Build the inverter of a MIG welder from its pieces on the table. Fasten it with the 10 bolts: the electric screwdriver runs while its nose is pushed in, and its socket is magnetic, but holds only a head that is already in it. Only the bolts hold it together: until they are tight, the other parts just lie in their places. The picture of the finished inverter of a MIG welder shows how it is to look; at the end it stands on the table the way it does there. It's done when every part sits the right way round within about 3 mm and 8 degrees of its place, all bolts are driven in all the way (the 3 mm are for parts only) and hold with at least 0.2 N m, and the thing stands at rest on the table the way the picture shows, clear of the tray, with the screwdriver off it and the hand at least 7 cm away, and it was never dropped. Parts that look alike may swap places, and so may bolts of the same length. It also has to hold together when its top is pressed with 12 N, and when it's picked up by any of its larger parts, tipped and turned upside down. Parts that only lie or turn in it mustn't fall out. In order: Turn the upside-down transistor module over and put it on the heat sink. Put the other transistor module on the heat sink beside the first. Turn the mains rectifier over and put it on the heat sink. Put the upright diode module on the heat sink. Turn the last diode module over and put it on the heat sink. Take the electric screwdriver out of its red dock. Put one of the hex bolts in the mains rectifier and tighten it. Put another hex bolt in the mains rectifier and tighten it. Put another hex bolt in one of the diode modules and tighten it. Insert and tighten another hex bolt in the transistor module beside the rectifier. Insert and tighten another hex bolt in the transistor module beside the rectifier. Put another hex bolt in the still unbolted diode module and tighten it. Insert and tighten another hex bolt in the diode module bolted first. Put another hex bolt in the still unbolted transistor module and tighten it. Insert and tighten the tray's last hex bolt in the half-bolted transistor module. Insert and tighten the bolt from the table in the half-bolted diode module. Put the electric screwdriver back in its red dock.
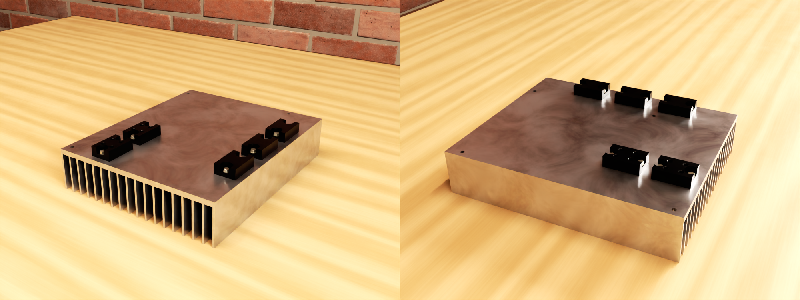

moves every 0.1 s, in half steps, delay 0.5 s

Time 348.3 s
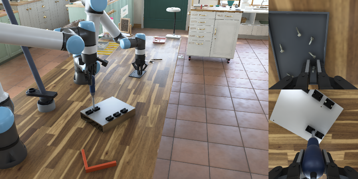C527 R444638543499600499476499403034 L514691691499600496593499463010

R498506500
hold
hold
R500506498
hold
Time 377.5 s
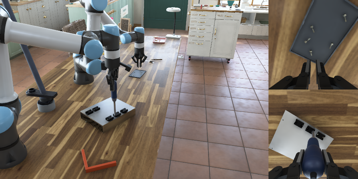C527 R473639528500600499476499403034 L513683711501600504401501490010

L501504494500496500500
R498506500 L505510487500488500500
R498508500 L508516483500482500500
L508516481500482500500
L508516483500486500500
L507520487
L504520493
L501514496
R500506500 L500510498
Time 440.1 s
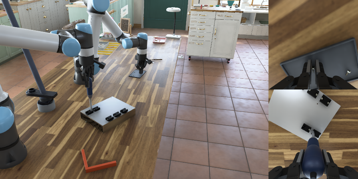C527 R440640540500600498476498403034 L517691698497600503431500428006

R500480500 L470476424498536518500
R500490500 L465484410495542521500
L462490403492542525500
L461490401492544525500
L463490401488544524500
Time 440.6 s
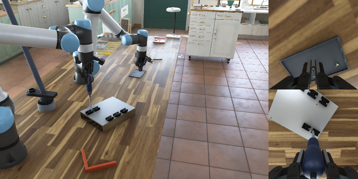C527 R440634540500600499476499403034 L515683692494600503425497434006

L461492401486544526500
L458492402484542525500
L460490403482540525500
L463490401482540525500
L463494401480540526500
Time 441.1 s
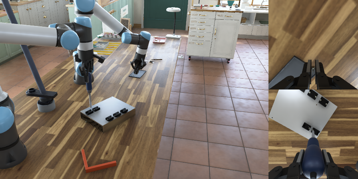C527 R440632540500600499476498403034 L505679667476597504408478468006

L461496401478540526500
L461496401476538525500
L461494399474538525500
L459492399471536526500
L457490400471534526500
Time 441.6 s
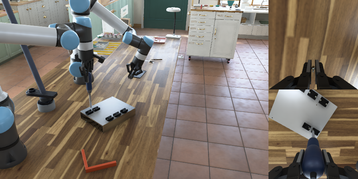C527 R440632540500600499476499403034 L494677641457590505410457509006

L459490401471534526500
L459492399470532526500
L457494400468530525500
L457494402466528525500
L456492404463528527500
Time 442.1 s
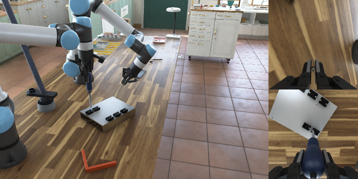C527 R440632540500600499476499403034 L483675614439579505433445550006

L458492406463528527500
L462492403463526527500
L463492401463524527500
L463492401461520526500
L460494403461518526500
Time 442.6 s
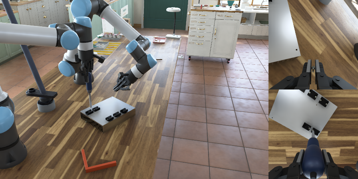C527 R440632540500600499476499403034 L471672587425565506465452581006

L463498412464516525500
L463504426469514520500
L466512449478508516500
L470516469485504511500
L479516485
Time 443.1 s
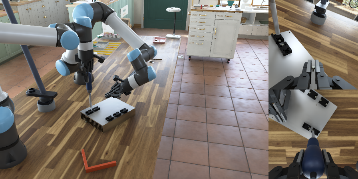C527 R440632540500600499476499403034 L460670561413549506495479598006

L487510495
L496506501
hold
hold
hold
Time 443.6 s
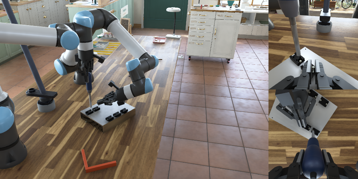C527 R440632540500600499476499403034 L451672547408538507507500600006

hold
hold
hold
hold
hold
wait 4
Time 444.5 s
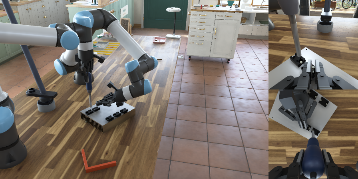C527 R440632540500600499476499403034 L450673546408538506506500600006

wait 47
L501506504
L501514506
L501514504
L500508502
L502504500
L502504502
hold
L498502500
hold
L496500501
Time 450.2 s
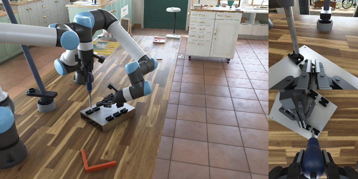C527 R440632540500600499476499403034 L450675547407538506506500600006

hold
L498500502
hold
L498502500
hold
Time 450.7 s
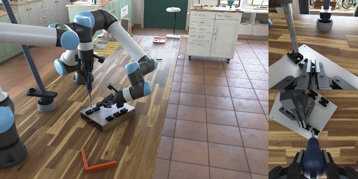C527 R440632540500600499476499403034 L450676548408538506506500600006

L498500500
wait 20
L498500500500500502504
hold
R502498502
R503494505
R512492511 L504498499
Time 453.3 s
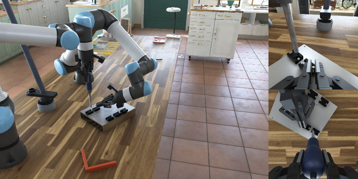C527 R440632540500600499476499403034 L450676548408538506506500600006

R528494523 L511494498
R536500531 L521490509503500497500
R538504531 L531488525510496492500
R531508525502500498500 L535488547517492487500
R517510514 L536494570525488481500
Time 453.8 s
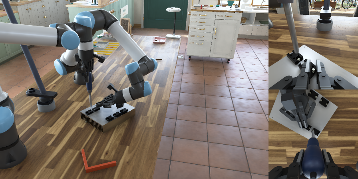C527 R441632540500600499476499403034 L450676548407537506506501600011

R505510503 L534498588530484476500
L533502600532482475500
L532504606533480473500
L532504606533478471500
L530502601531476470500
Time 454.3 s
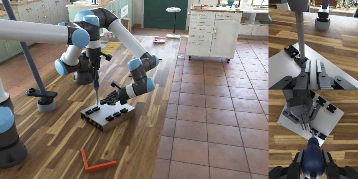C527 R449632547500600499476499403034 L456674553409542506503493600011

L530502601531474470500
L531506599531474472500
L532510602529472472500
L532510602527470471500
L534504602527470471500
